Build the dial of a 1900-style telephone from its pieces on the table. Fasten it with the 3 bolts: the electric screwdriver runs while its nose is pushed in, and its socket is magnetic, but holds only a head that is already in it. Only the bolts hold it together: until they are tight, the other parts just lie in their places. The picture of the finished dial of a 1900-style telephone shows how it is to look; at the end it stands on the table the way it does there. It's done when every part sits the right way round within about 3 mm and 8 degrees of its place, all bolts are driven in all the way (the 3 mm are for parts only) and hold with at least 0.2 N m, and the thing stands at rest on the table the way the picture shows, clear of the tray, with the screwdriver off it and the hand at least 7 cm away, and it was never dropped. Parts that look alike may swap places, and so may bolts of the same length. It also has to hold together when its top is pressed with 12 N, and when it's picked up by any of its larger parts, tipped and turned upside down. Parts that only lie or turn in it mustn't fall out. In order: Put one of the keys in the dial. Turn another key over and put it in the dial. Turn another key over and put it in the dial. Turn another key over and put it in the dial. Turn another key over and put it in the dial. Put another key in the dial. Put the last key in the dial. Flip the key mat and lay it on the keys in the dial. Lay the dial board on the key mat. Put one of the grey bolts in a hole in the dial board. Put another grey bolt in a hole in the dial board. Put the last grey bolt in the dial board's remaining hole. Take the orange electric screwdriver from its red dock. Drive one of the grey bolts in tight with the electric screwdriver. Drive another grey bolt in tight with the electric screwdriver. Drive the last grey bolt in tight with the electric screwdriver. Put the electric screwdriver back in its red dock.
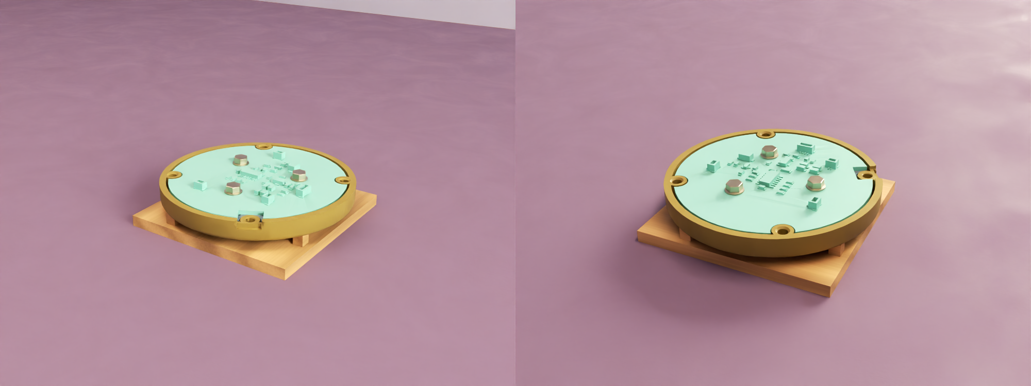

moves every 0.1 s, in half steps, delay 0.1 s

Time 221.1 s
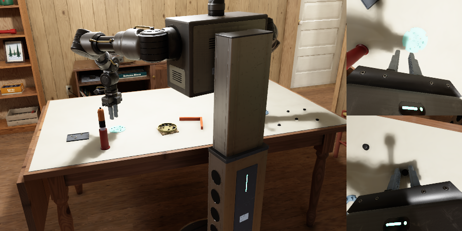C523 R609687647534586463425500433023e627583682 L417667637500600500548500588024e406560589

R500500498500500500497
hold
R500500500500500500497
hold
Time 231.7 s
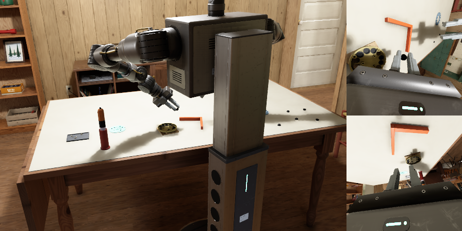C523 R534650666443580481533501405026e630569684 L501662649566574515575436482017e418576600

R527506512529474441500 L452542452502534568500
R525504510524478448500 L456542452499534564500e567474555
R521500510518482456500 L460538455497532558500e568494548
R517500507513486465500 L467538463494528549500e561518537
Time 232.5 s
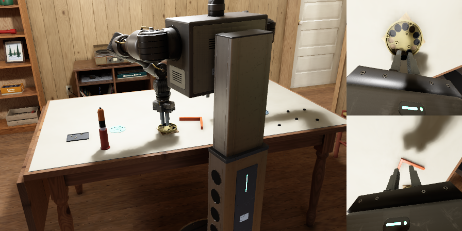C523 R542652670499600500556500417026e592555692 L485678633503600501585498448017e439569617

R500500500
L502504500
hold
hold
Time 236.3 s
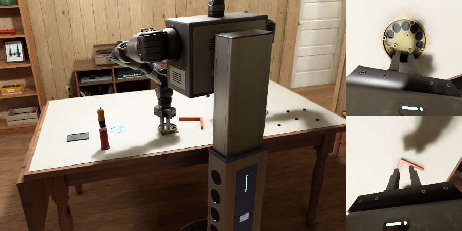C523 R542652670500600499557500418026e592555692 L485685633499600501585501447032e441577615

hold
hold
hold
hold
hold
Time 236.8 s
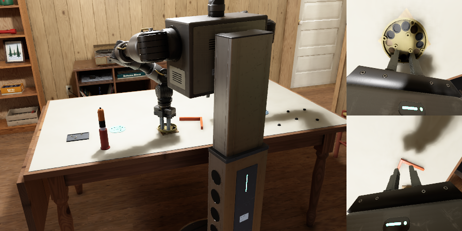C523 R542652670500600499557500418026e592555692 L485685633499600500585501447021e441577615

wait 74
R510502499502502500500 L500490500
R524504498 L500474498
R548508494500504500500e538500501 L494458500
R566512493500506500500 L486448499
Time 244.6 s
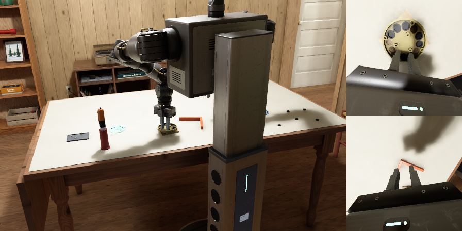C523 R544652670500600500556500417026e593555692 L485682633500600501585501447021e440575616

R584516491500508500500 L460452503500498500500
R594518492500508500500 L428468504500496500500
R602522492500510500500 L404484504498494500500
R605524489500510500500 L396488505
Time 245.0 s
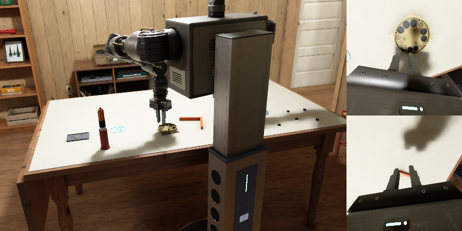C523 R560655668500600500552500415026e608557691 L478674633499600501585501448021e433568613

R607524489500512500500 L396490505500496498500
R607524487500512500500e611510461 L396488507500494500500e442474455
R605526483500512498500 L396488505500494500500
R605528479500512498500 L396488507500494500500e448490450
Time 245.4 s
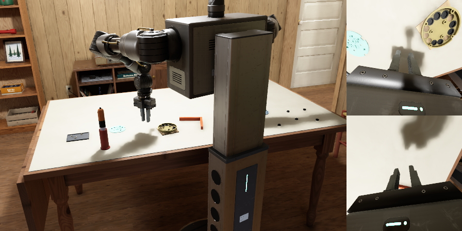C523 R581660666500600500545500411026e630560685 L457672634500600500587500451021e420564604

R602530475500514500500e615526430 L398492505500494500500
R600530470500514500500 L398490505
R597530462500514500500 L408488506500496500500
R591530454500514500500 L418488505500496500500
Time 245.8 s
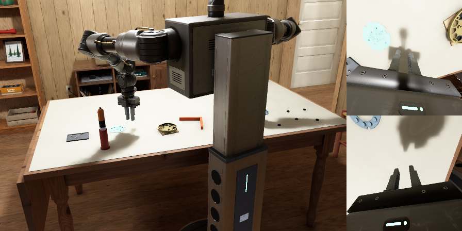C523 R601666661500600500537500407026e652564672 L437669635500600500589500454021e410562595

R578530449500512500500 L430492504500496500500
R566528448500512500500 L438494505
R550526456500510500500 L452496504500498500500
R539528465500508500500 L466498503
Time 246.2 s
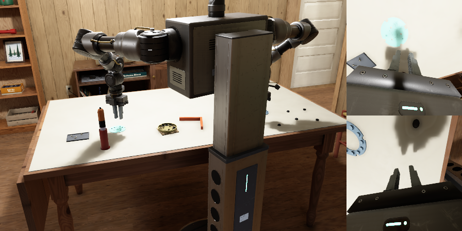C523 R617672651500600500529500404026e667565658 L422668636501600500590499456021e407560591

R524528478 L482500500
R513528489 L492500501
R502518498
hold
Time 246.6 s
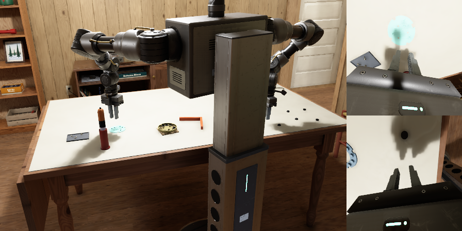C523 R623678646500600500525500403026e670565655 L418667637501600500590499457021e406560590

hold
R500500500
hold
hold
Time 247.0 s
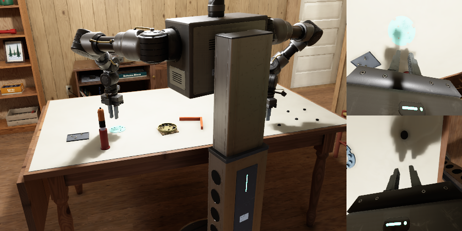C523 R623679646500600500525500403026e669566655 L418667637500600500590500457021e406560590

hold
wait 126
R504500500498494502500
R512502499493486507500
R524504498485476511500
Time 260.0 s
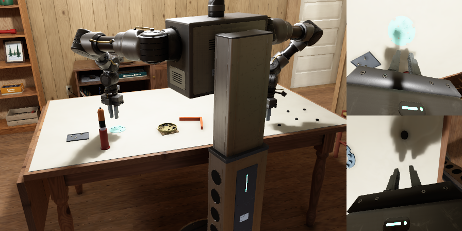C523 R623679646500600499527499404026e670566655 L418667637500600500590499457021e406560590

R532504497479466518500
R540504497476456524500
R546504496474448530500
R546502498477448532500
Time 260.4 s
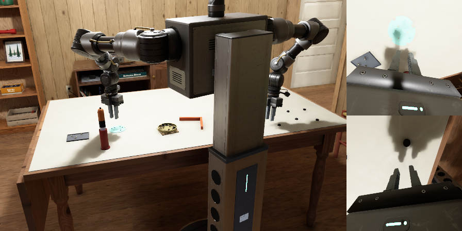C523 R629680646490598485548492412026e674562649 L418667637501600500590499457021e406560590

R544502498481454532500
R536502499484462529500
R530502498486468525500
R522500498490476521500
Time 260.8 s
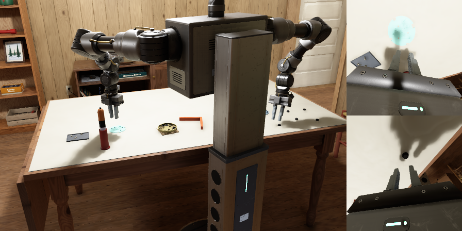C523 R637680646477591467574494433026e675562647 L418667637500600500590499457021e406560590

R514500499493482515500
R508500499497490508500
hold
hold
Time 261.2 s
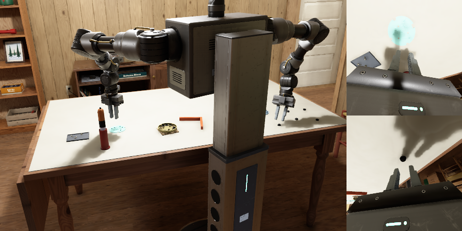C523 R641680645472587459583500444026e674563649 L418667637500600500590499457021e406560590

hold
hold
R500500500
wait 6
R502506500
R502516502
R502522502
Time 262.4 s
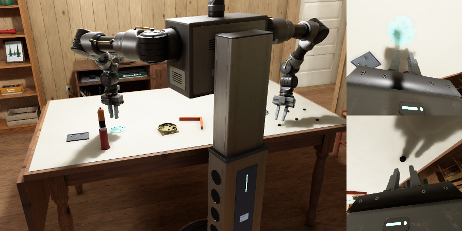C523 R641681645472587458583500444026e674563650 L418667637500600500590499457021e406560590

R500526502
R500524500
R500518498
R498508498
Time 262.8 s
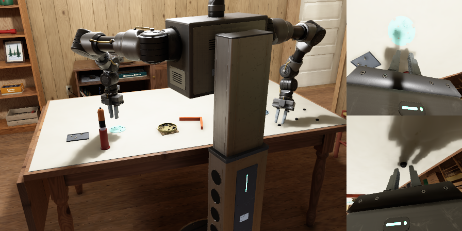C523 R641685646472586458583500444026e671566653 L418667637500600500590499457021e406560590

hold
R500500498
hold
hold
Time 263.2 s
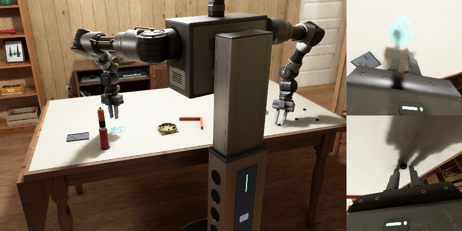C523 R641687645472586458583500444026e671567653 L418667637500600500590499457021e406560590

hold
R500500500500500500497
hold
R500500500500500500497
hold
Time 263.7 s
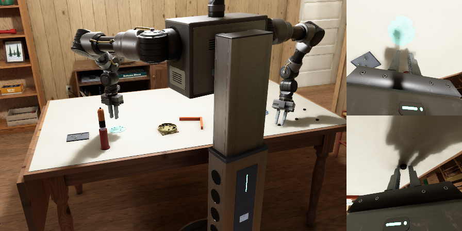C523 R641687645472586458583500444020e671567653 L418667637500600500590499457021e406560590

R500500500500500500497
hold
R500500500500500500497
hold
R500500500500500500497
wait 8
R500498500 L502500500500498500505
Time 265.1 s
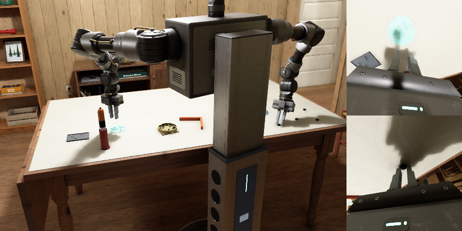C523 R641687645472586458583500444015e671567653 L418667637500600500590499457021e406560590

R500486500 L514496499501496494500
R498468500500498500500 L532494499503494486500
R486450501502494506500 L552488500504490476500
R468438507507486515500 L572484500505486465500
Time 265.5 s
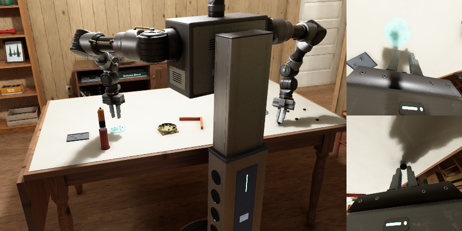C523 R641683646472586458583500445015e672565652 L422667637506600501591495459026e405560588

R435442517516474529500 L592478500504482455500
R406454526523464540500 L604474499504480448500
R390466529530458546500 L610470501501478444500
R388476529532456547500 L613468503499480444500
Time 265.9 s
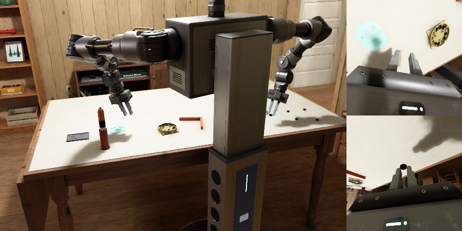C523 R627672649462585463590525463015e676561647 L440662637536593506590467470026e401563582

R386480530536458549500 L615466502497480442500
R388482525538458549500 L615464502497482442500
R390482523542460547500 L613464503495482442500
R389480521544460546500 L609464503495484442500
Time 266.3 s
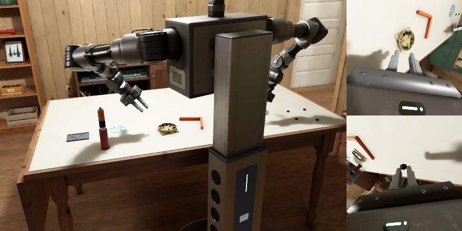C523 R605668655445578469582558500015e673562651 L463655637567573512574435482026e399572576

R389480517546462544500 L596468502494486446500
R391480511548464544500 L586470501494490452500
R392480503552466542500 L572474500495492460500
R391480495554468542500 L562478499495494466500e517542493
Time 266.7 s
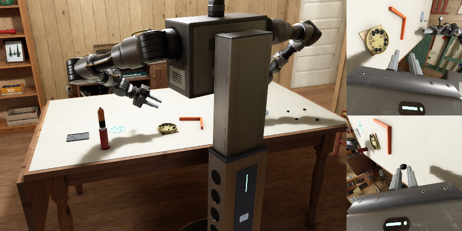C523 R583664658430567476556572540015e668566656 L481649638587547515549413491026e401585572

R391480487553470540500 L544484500496496474500
R390482479555472540500 L530490501497498482500
R389482473557474537500 L516496499497498490500
R391480469557478537500
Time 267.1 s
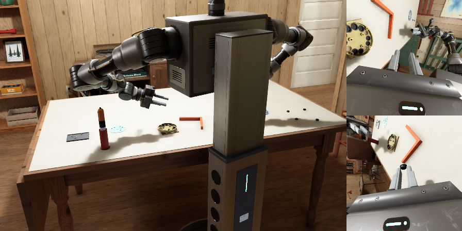C523 R561661655418554483525561575015e661573662 L490646638593534516535406495026e404592571

R391480467555480534500
R391482465553484530500e436568525 L500500500
R391482467550486528500
R391484467548488526500
